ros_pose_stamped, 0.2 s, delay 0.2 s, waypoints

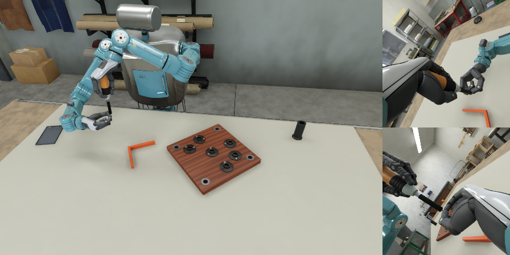R 597 -25 955, -56 81 16, 82 57 0, 0, tips 19 40 106, 19 54 107, 6 45 64. L 604 -21 1069, 10 2 -99, -84 53 -7, 20, tips 15 -22 125, 24 -60 126, 6 -55 126. Base. Camera 1351 481 1550, -76 -16 -63, -18 98 -3
right_pose: {position: {x: 0.5968, y: -0.0247, z: 0.9553}, orientation: {x: -0.302, y: -0.573, z: -0.354, w: 0.674}}
right_gripper: {position: 0.0000}
right_thumb: {thumb_x: 0.0189, thumb_y: 0.0399, thumb_z: 0.1060}
right_index: {index_x: 0.0189, index_y: 0.0536, index_z: 0.1075}
right_middle: {middle_x: 0.0064, middle_y: 0.0447, middle_z: 0.0638}
left_pose: {position: {x: 0.6044, y: -0.0212, z: 1.0687}, orientation: {x: -0.482, y: 0.874, z: -0.014, w: 0.050}}
left_gripper: {position: 0.0202}
left_thumb: {thumb_x: 0.0153, thumb_y: -0.0223, thumb_z: 0.1245}
left_index: {index_x: 0.0240, index_y: -0.0601, index_z: 0.1262}
left_middle: {middle_x: 0.0060, middle_y: -0.0548, middle_z: 0.1258}
base: {forward: 0.0000, left: 0.0000, turn_left: 0.000}

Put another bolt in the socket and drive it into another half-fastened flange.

right_pose: {position: {x: 0.5960, y: -0.0242, z: 0.9557}, orientation: {x: -0.304, y: -0.573, z: -0.354, w: 0.674}}
right_gripper: {position: 0.0004}
right_thumb: {thumb_x: 0.0190, thumb_y: 0.0426, thumb_z: 0.1045}
right_index: {index_x: 0.0196, index_y: 0.0516, index_z: 0.1058}
right_middle: {middle_x: 0.0064, middle_y: 0.0447, middle_z: 0.0640}
left_pose: {position: {x: 0.6038, y: -0.0210, z: 1.0696}, orientation: {x: -0.488, y: 0.871, z: -0.010, w: 0.048}}
left_gripper: {position: 0.0042}
left_thumb: {thumb_x: 0.0162, thumb_y: -0.0347, thumb_z: 0.1215}
left_index: {index_x: 0.0220, index_y: -0.0501, index_z: 0.1230}
left_middle: {middle_x: 0.0060, middle_y: -0.0539, middle_z: 0.1254}
base: {forward: 0.0000, left: 0.0003, turn_left: 0.000}
